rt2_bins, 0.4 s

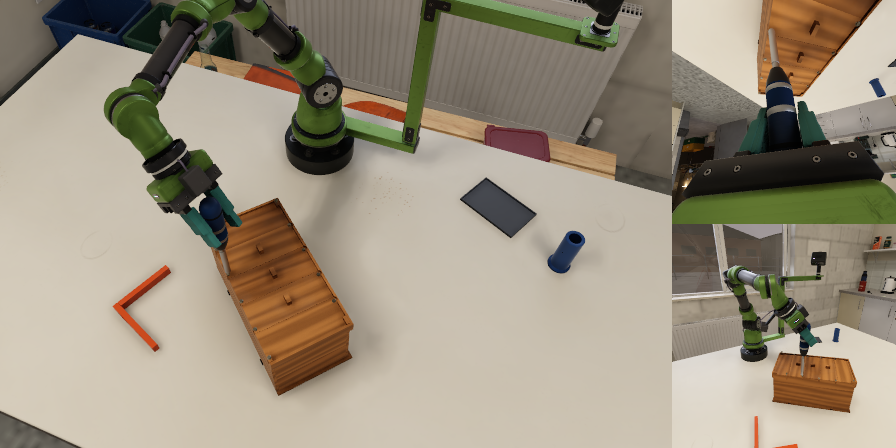R 475 31 302, 16 59 -79, -97 26 1, 38. Camera 871 370 1014, -54 -20 -82, -36 93 1

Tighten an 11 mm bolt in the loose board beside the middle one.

0 129 127 126 128 128 128 178
